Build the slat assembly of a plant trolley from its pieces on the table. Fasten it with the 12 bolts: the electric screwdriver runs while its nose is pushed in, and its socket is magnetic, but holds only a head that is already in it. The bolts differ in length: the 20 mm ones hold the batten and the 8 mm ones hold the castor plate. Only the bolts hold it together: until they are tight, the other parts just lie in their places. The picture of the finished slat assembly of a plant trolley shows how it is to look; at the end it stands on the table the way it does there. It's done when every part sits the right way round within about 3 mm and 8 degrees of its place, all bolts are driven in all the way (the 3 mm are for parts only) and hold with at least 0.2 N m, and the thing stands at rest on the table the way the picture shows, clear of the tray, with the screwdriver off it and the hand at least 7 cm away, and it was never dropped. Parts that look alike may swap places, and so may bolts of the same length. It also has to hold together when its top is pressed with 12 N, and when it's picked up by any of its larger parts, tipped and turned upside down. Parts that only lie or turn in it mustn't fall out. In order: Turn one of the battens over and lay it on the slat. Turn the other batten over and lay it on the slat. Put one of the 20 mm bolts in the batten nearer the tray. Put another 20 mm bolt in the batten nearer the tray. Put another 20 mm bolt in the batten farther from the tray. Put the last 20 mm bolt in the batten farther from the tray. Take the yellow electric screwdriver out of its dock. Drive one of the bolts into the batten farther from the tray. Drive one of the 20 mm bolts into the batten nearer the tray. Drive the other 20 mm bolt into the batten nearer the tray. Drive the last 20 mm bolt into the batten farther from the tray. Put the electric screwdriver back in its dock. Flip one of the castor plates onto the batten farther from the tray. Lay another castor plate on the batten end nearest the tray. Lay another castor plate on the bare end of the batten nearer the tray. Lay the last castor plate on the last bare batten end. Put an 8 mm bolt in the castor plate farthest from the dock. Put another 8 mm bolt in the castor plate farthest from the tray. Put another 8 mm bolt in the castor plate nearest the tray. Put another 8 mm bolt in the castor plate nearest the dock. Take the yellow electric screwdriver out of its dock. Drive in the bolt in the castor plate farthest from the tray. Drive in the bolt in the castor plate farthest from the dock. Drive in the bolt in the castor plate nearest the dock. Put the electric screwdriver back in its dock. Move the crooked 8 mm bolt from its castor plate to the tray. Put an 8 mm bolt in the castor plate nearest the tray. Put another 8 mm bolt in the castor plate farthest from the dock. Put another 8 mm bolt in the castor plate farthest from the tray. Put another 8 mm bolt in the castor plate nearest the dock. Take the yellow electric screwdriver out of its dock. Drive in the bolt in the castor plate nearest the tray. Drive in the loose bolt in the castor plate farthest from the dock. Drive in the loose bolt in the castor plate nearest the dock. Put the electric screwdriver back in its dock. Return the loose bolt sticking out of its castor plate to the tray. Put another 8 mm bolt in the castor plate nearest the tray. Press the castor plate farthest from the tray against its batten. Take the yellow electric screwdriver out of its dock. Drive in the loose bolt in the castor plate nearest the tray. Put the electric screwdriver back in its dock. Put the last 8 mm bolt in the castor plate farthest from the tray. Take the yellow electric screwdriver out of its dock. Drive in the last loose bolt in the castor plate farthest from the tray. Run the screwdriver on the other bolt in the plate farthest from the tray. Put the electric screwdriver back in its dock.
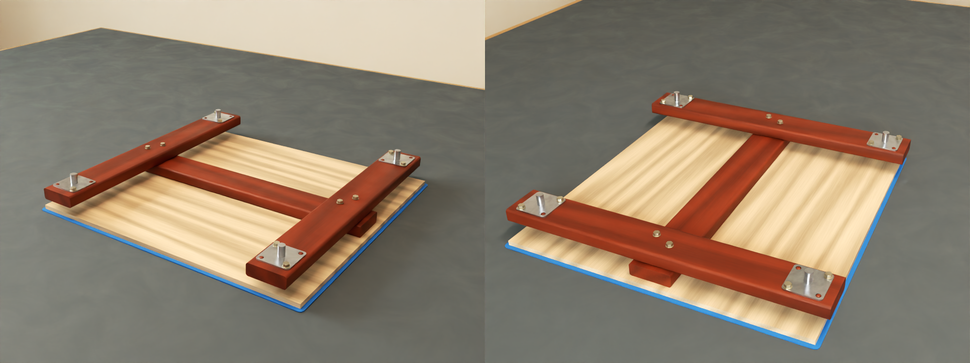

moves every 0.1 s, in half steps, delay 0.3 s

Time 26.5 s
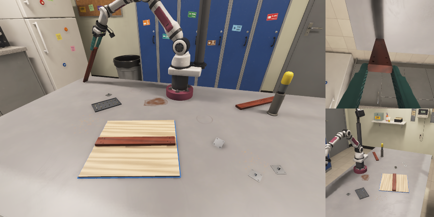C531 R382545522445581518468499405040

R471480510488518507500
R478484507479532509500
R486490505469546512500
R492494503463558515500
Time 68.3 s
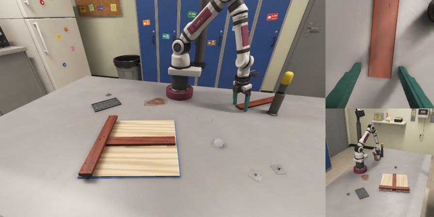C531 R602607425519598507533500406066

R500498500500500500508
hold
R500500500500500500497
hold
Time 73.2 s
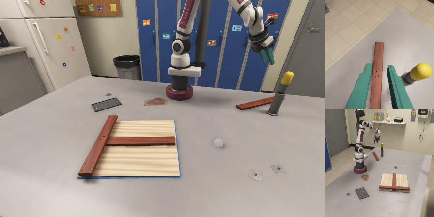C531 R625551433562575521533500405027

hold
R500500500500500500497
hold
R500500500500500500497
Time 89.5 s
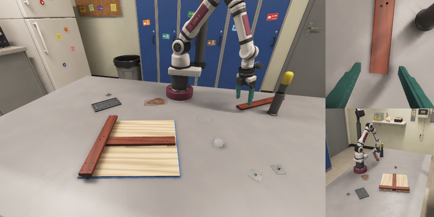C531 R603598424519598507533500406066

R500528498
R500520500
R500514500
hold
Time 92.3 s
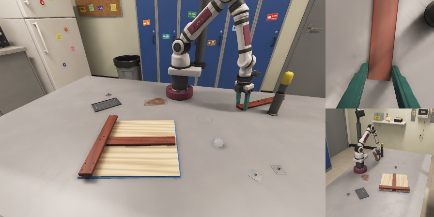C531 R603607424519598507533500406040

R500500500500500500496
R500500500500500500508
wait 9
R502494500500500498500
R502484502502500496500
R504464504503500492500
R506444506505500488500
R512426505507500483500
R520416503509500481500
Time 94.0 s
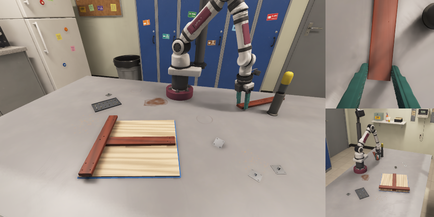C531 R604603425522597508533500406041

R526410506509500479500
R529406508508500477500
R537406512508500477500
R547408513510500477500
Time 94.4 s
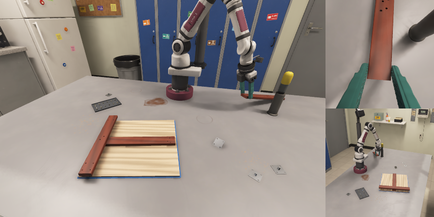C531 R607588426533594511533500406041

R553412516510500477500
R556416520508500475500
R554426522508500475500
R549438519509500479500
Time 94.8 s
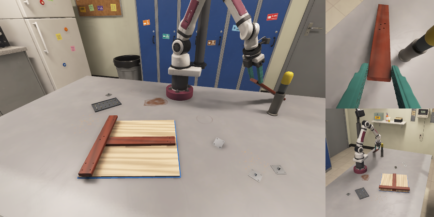C531 R617566429549586517533500406040

R539454515507500483500
R525470512505500490500
R515482507502500494500
hold
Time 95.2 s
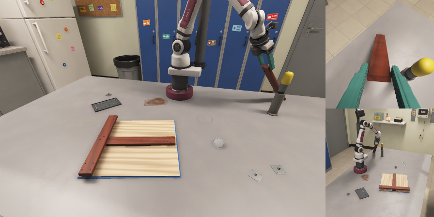C531 R626554432559578521533500406040

R502496500
hold
hold
hold
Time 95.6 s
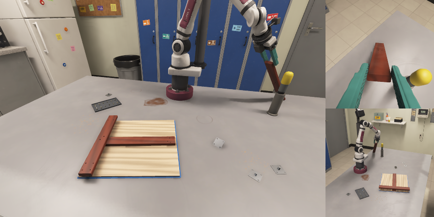C531 R629550433562575522533500406040

hold
R500500500500500500490
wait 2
R502498502
R506496504
R514490505500498498500
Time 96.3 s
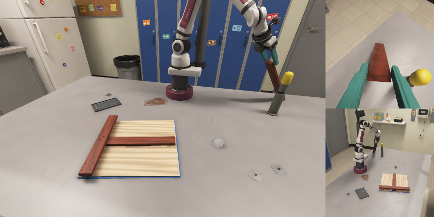C531 R629550433562575522533500406040

R521482507498496496500
R523478508492488495500
R521478509481478491500
R517482507471464488500
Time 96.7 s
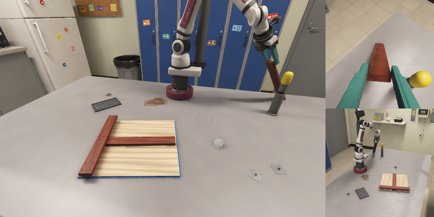C531 R631549434562575522534500406040

R510490503461452485500
R504496500455444481500
R502500500450442479500
R500500500449440481500
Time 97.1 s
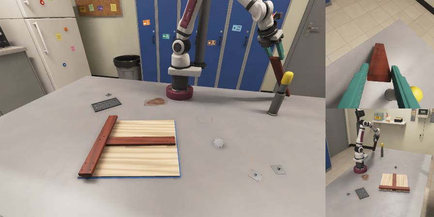C531 R635545435562575522548486413040

R500498500449438481500
R500498500449438481500
R500500500449440481500
R500500500449440481500
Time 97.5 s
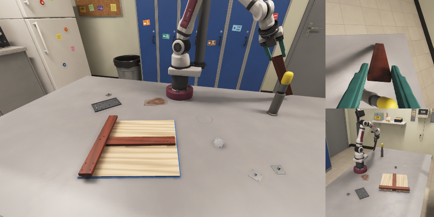C531 R635545435563575522575449459040

R500498500449438481500
R500498500448438479500
R500500500448438479500
R500500500447440482500
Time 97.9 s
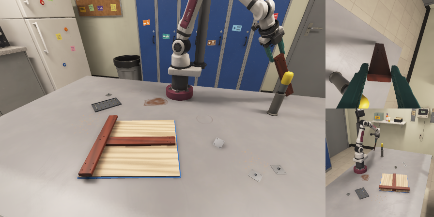C531 R635545435563575522575434509040

R500500500447440482500
R500500500448438479500
R500500500448438479500
R500500500449440481500
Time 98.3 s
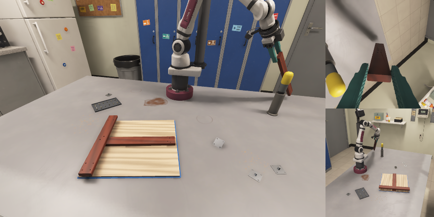C531 R636545435563575522549440564040

R498500500449442481500
R496508500455448483500
R494522498463456488500
R483534493472468496500
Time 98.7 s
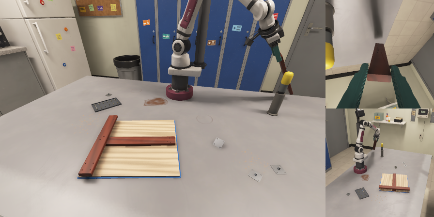C531 R636545436563574522499473596040

R471542490480482503500
R455552487487492513500
R441558482491496519500
R432566479492498525500
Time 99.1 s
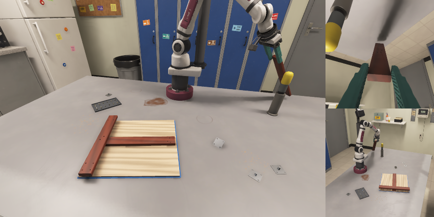C531 R634549435562575522471496596040

R434570478492500527500
R438572478492500529500
R443574482490500529500
R447576484490500529500
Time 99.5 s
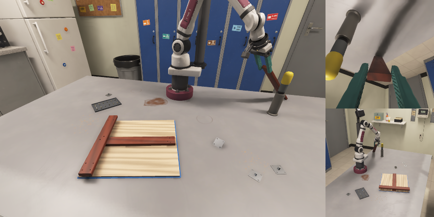C531 R622561432553583518467501594040

R451578483492500529500
R457580485492500527500
R463582487490500527500
R473580490490500527500
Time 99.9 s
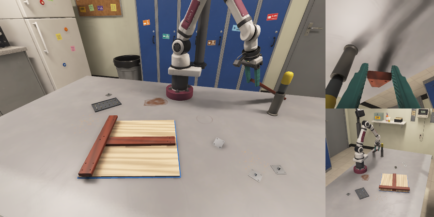C531 R609579427534593512467500594040

R485572491490500523500
R491560493491500519500
R494548494493500515500
R496536496495500510500
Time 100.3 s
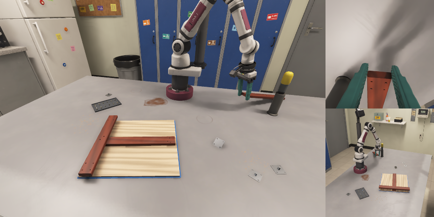C531 R602596425515599506467499594040

R498526496496500506500
R498516498498500504500
R500508500
R500504500500500502500
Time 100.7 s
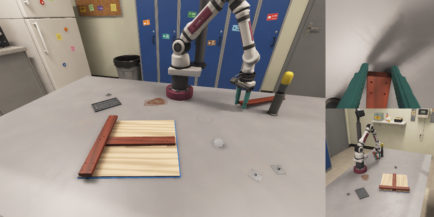C531 R601605423506600502467500594040

R500502500
hold
hold
hold
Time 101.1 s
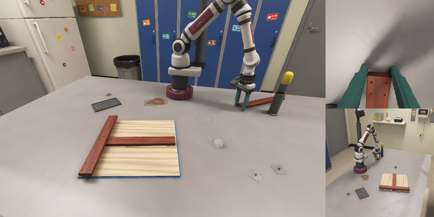C531 R601607423504600501467500594040

R500500500500500500520
hold
hold
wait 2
R500498500
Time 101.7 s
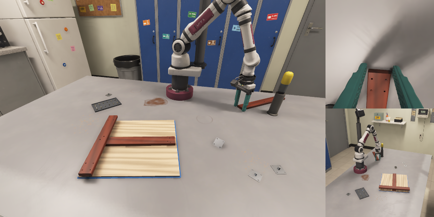C531 R601607423504600501467500594059

R500492500
R500484500
R500476502
R500472502
R498472500
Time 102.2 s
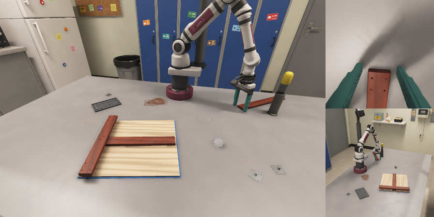C531 R601607423504600501467500594060

R498476498
R500486498
R500494500
R500498500
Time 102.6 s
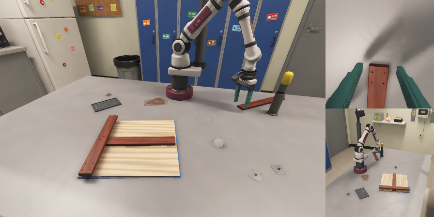C531 R600600424504600501467500594060

R500498500
hold
hold
hold
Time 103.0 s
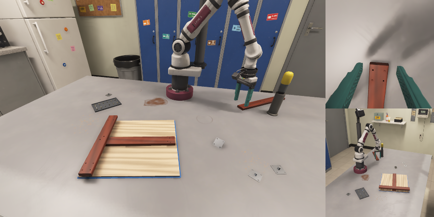C531 R600599423504600501467500594060

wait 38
R504500502500500500504
R512498505500500498500
R527494508502500496500
R541490511502500494500
R555486518503500490500
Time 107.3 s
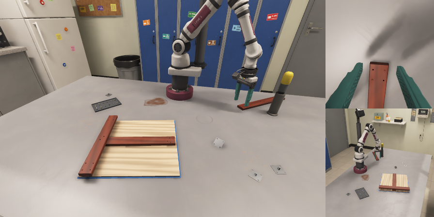C531 R601599424504600501467500594060

R574480527505500488500
R586480532505500486500
R590484532507500483500
R586492530507500483500
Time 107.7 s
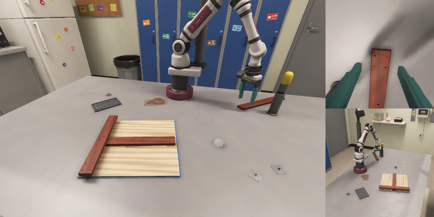C531 R611596427510599503467501594064

R574502527505498486500
R556510522505498488500
R539514515503500490500
R525514508
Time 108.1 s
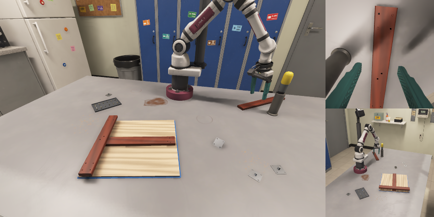C531 R627594432518598506467500594064

R510512503
R504508502
hold
hold
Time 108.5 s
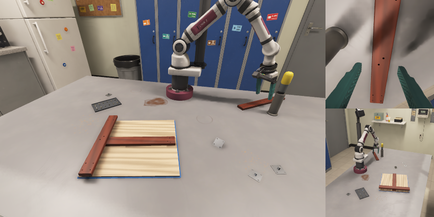C531 R637597436524597508467500594064

hold
hold
hold
hold
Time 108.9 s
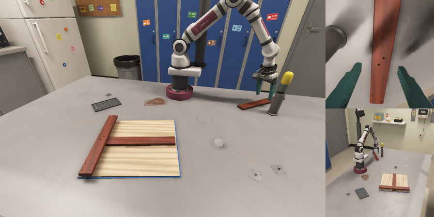C531 R637598436525597508467501594064

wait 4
R500506500
R502512502
R504522506
R504528506
R504530504500498498500
R504528504
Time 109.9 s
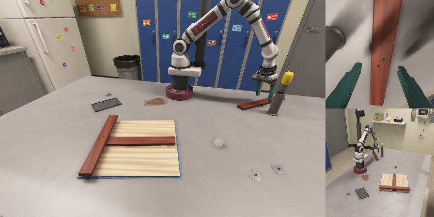C531 R637600437524597508467500594064

R502522502
R500514500
hold
R500502500
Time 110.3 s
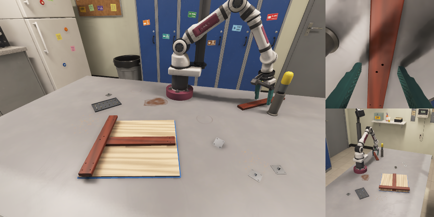C531 R638606437525596508466501594064

R500500500500500500460
R500500500500500500460
R500500500500500500460
R500500500500500500460
R500500500500500500460
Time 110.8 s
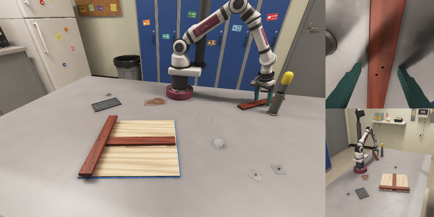C531 R638607437525596508466501594064

R500500500500500500490
R500500500500500500490
R500500500500500500490
hold
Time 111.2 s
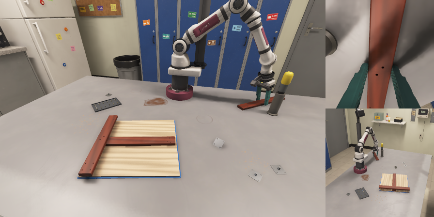C531 R638607437525596508466501594040

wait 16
R500498500
R500492500
R502484500
R502470498
R502454498
R500440500
R500428502
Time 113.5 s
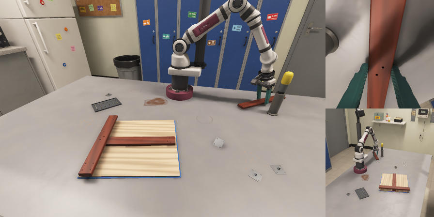C531 R638605437525596508466501594040

R500420500
R500414500502500502500
R502410500
R504408500
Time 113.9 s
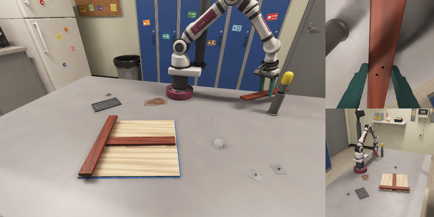C531 R638591437525596508466501594040

R499412492500504500500
R493416482500508500500
R482428473500512500500
R484456477500510500500
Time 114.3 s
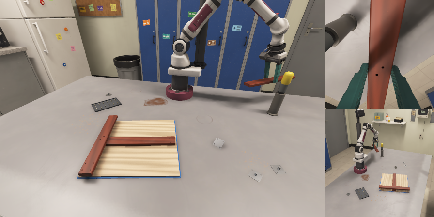C531 R639572437525596509466500594040

R493484488
hold
hold
hold
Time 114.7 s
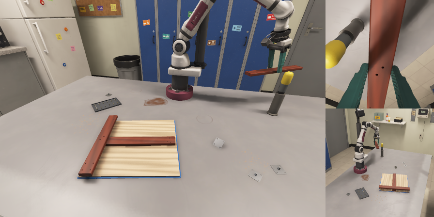C531 R636560432526596507473500596040

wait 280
R498506500
R496514498
R488524495
R479536491
R467546486
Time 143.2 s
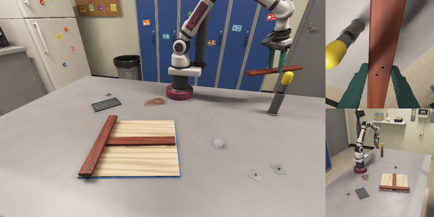C531 R636560432526596507473500596040

R455554483
R440554480
R426550477
R416542474
